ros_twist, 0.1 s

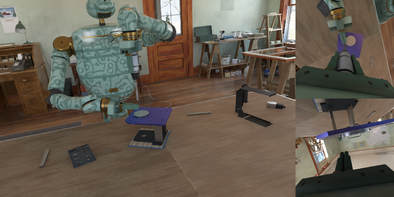R 537 60 185, 26 95 -16, -97 26 0, 2. L 539 69 359, 0 0 -100, -77 64 0, 36. Base. Camera 1406 -94 537, -91 22 -34, 27 96 -9

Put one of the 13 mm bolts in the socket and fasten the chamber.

right_twist: {linear: {x: 0.000, y: 0.000, z: 0.000}, angular: {x: 0.00, y: 0.00, z: 0.00}}
right_gripper: {position: 0.000}
left_twist: {linear: {x: -0.001, y: 0.002, z: -0.046}, angular: {x: 0.00, y: 0.00, z: 0.00}}
left_gripper: {position: 0.026}
cmd_vel: {linear: {x: 0.000, y: 0.000}, angular: {z: 0.00}}
